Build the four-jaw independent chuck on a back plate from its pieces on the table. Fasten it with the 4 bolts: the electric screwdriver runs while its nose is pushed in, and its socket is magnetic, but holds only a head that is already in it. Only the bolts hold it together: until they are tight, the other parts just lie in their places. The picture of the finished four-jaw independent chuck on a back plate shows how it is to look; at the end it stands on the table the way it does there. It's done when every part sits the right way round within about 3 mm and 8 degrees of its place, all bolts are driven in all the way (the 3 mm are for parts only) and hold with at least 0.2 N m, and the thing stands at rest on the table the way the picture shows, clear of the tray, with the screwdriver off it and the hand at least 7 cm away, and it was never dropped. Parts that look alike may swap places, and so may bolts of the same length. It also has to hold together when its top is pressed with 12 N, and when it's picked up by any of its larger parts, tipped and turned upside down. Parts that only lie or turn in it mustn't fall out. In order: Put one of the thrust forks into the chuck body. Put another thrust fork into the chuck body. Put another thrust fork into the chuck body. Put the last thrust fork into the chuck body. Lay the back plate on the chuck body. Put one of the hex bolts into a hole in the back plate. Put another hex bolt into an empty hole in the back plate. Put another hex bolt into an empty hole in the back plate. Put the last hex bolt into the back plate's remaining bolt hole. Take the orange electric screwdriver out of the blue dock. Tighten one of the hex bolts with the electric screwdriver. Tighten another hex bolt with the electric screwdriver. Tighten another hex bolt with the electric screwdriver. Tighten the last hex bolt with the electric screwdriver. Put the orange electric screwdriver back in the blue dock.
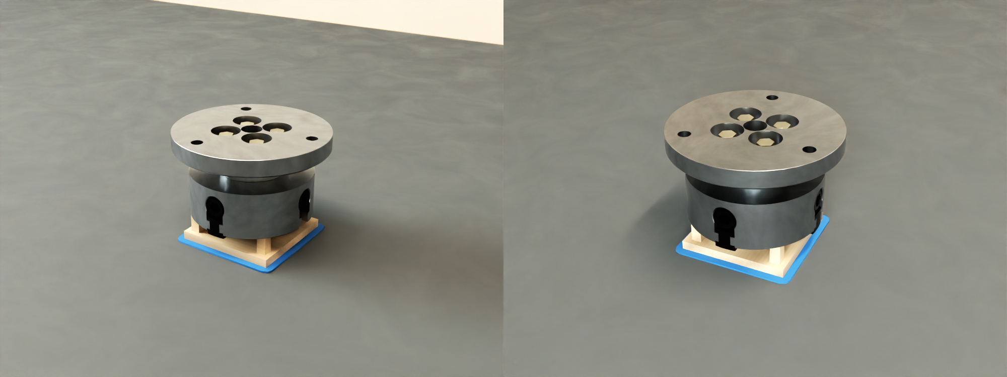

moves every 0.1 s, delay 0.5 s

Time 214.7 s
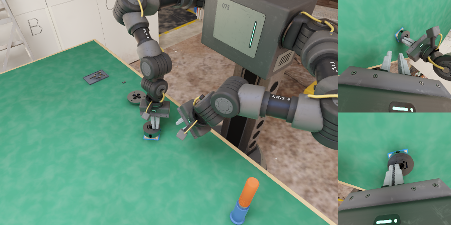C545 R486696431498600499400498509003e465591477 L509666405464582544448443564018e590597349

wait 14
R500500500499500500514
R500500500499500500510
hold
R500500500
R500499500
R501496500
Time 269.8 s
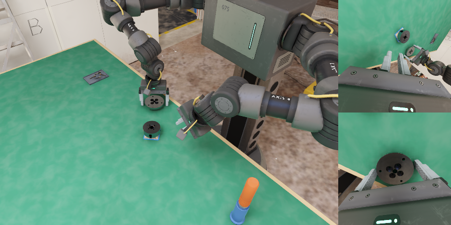C545 R482706476500600500400500502104e443608513 L509665405465582545449443564018e590597349

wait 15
R501497501
R501494501
R500486500
R499477499
R500473496500503501500
R501472494500507500500
R503474488500517500500
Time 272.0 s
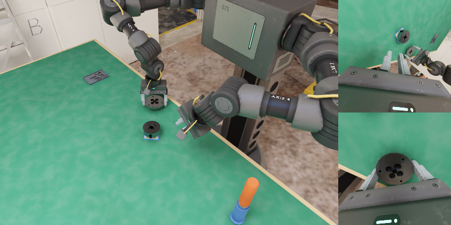C545 R483705476500600500400500502090e443608513 L509666405465582545448443564018e590597349

R504476481500527500500e506480485
R507479475500534500500
R508482472500535500500
R509487471500535500500e514484474
R509488468500536501500e517481471
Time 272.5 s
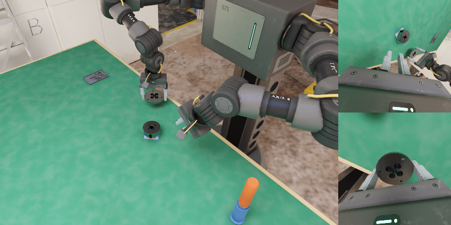C545 R483695475500600500400500509090e443601513 L509665405465582545449443564018e590597349

R509491465500536501500
R510493463500536500500
R510494463499536500500e517500472
R511495463499536500500
R511495462500536500500e522494470
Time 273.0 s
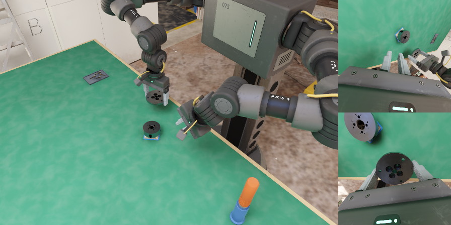C545 R486687462500600500421500562090e447593503 L509666405465582545448443564018e589596349

R511495461500536500500e525493470
R509495464500533501500
R508497471500529500500
R505500482499519500500
R502503492499509500500
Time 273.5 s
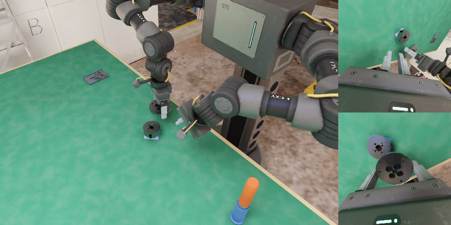C545 R491684444500600500473500596090e456591489 L509665405465582545448443564018e589596349

hold
R500500500
hold
hold
hold
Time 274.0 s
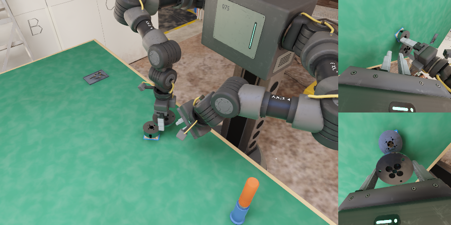C545 R495684429500600501519499598090e465591477 L509665405465582545449443564018e590597349

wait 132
R497499501
R493501503
R484504504
R477507505
R473511506
R474515507e490507511
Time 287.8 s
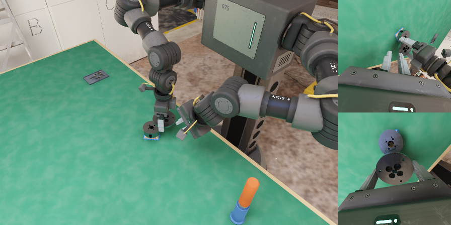C545 R494685429500600500519500598090e465592477 L509666405465582545449443564018e590597349

R482516504
R492513502
R499508500
R500505501
R500502501
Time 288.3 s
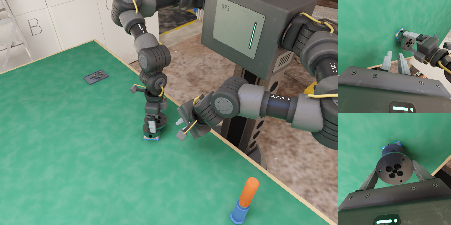C545 R485689431500600500519499598090e462594481 L509666405465582545449443564018e590597349

R500501501
R501500500
R502500500
R501500500
R500501501500500500500
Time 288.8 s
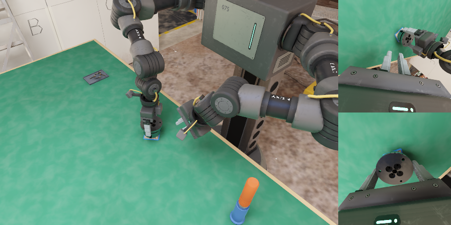C545 R481695432500600500519500598090e460598482 L509665405465582545449443564018e590597349

hold
R500501500
hold
hold
hold
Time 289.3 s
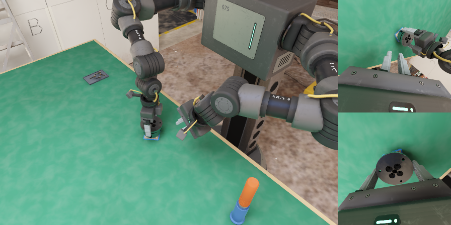C545 R481695432500600500519500598090e460598482 L509665405465582545449443564018e590597349

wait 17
R500502500500500500516
hold
R500502500
hold
hold
R500497500
R500493501
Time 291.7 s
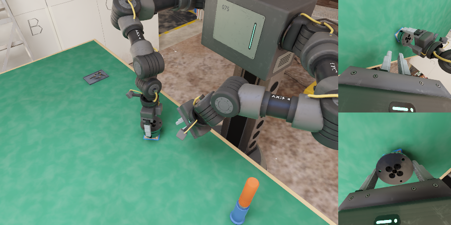C545 R481695432500600500519500598094e460599482 L509665405465582545449443564018e590597349

R500485502500502500500
R498478504500506500500
R487478516500517500500
R474483532500530500481e476489534
R466492543500537500500
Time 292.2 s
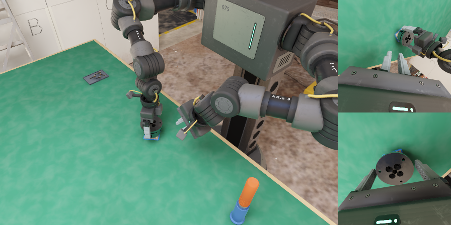C545 R481695432500600500519500598106e460599482 L509665405465582545449443564018e590597349

R464497547500538499474
R466503546500535499500e476501548
R466503545500534500492e481494547
R467503545501533500500
R466503547501533500493
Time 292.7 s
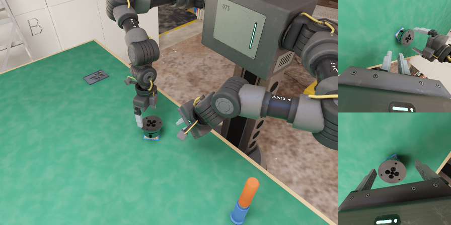C545 R475686440500600500547500589100e455593490 L510665405465582545448443564018e590597349

R465502547500533500500e487502552
R465504547500533500492
R465503547500533500500
R465503547500533500492
R465503547500533500500
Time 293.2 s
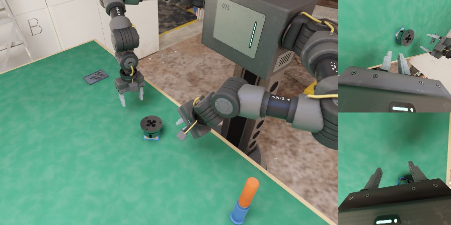C545 R458687463500600500589500546066e444593514 L510666405465582545449443564018e590597349

R466503546500533500493e501503543
R466503545501534500500
R466502544501533500492
R466504545500533500500
R465503544500533500492
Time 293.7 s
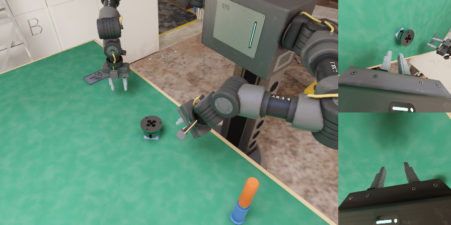C545 R440689487500600499600500491049e439595540 L509665405465582545449443564018e590597349

R466506545500534500500
R466508545500534500496
R472511539500530501500
R478513529501523501500
R488513515501514500500
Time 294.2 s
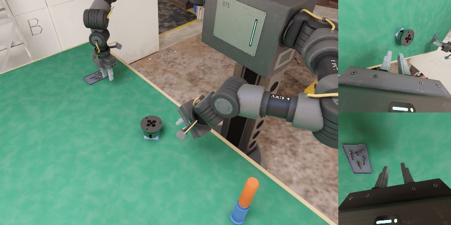C545 R423690509501600499578499438027e441597560 L509666405465582545449443564018e589596349

R494509505500506500500
R498505500
hold
hold
hold
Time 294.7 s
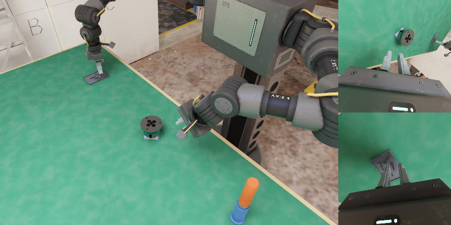C545 R409696528501600499539499408022e443601571 L509665405465582545449443564018e589596349

hold
hold
hold
hold
hold
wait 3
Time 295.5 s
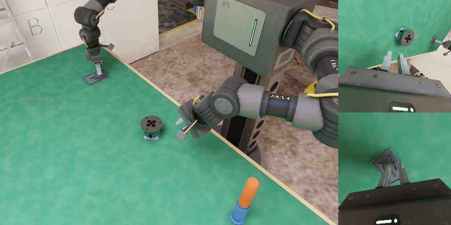C545 R409697528501600499537499407022e443603571 L509665405465582545449443564018e589596349

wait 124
R500502500500498500497
R499505500500494500507
R498510500500490500505
R497514499500486500500
R498516499500487500500
R499514499
R500510500500498501500
R500506500
hold
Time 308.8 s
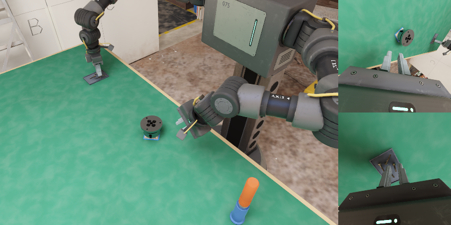C545 R408700528501600499545499411018e443604570 L509665405465582545449443564018e589596349

hold
hold
R500501501500500500485
hold
hold
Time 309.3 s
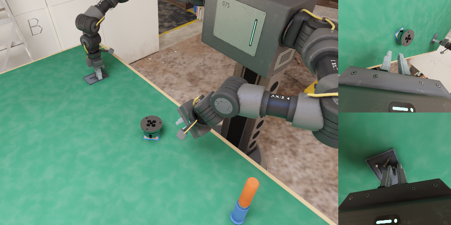C545 R408705528500600499554499416015e443606568 L509665405465582545449443564018e589596349

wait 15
R500499500
R500496500
R502489497499493499500
R506482492497483497500
R514480483493470496500
R521484476489458496500e501489504
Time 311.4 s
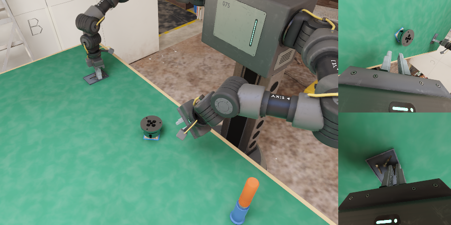C545 R407705528500600499554499416010e443606569 L509665405465582545449443564018e589596349

R525488472486451496500
R526489471485449497500
R527491470484450499500
R527490467482450501500
R528492467480451503500e500497500
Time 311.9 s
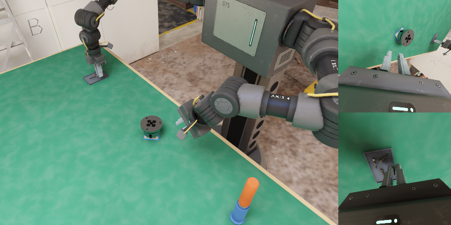C545 R411699523505600494575492434010e443604570 L509665405465582545449443564018e589596349

R530493467478452505500
R530493468477453507500
R529491468476454508500
R529493468475454509500e499500496
R528494468474456511500 Le500501500
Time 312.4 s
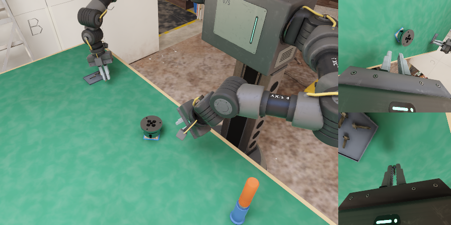C545 R424694508519595477597485517010e443601570 L509665405465582545449443564018e589595349

R527493467472457513500
R528491466470458515500
R529493468470460516500
R530491467468461517500
R529491468468463518500
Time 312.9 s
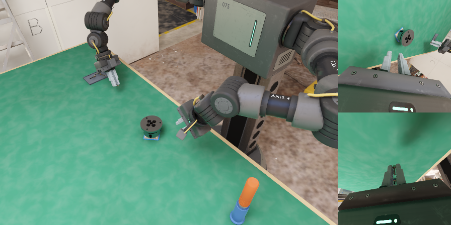C545 R438691492532586461554518582010e443601569 L509666405465582544448443564018e589596349

R528492468466465520500
R527492469465467521500
R527492470464468522500
R529492469463470523500
R529492468462472524500
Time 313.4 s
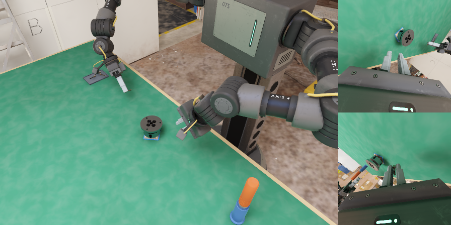C545 R452686476544572446482565574010e442602565 L509665405465582545449443564018e589596349

R529492468462475525500e498514481
R527493468461477526500
R527493469460479527500
R526493470460480528500
R523496474464484525500
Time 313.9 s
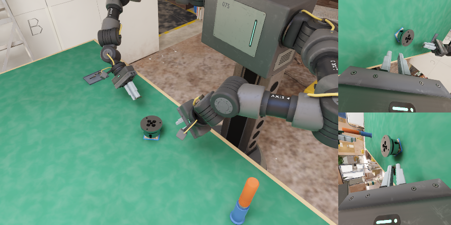C545 R466682460553554435431572503010e441608560 L509665405465582545449443564018e589596349

R518500480470488521500e503515480
R511503488480493513500
R505505496491497507500
R501506500
R499502501500500500500
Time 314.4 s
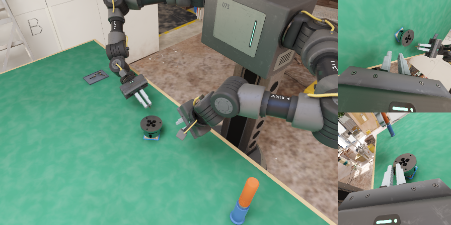C545 R480679444560533427420515442010e440616550 L509665405465582545449443564018e589596349

hold
hold
hold
hold
hold
